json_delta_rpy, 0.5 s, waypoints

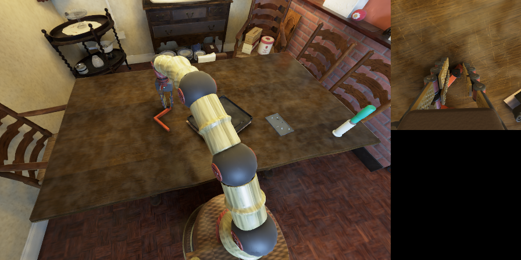R 774 185 803, 0 -1 -100, -27 -96 1, 28. Base. Camera 50 178 1521, 56 -13 -82, -22 -97 0

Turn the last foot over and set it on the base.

{"arm": {"position": {"x": -1.6, "y": 1.1, "z": -2.9}}}
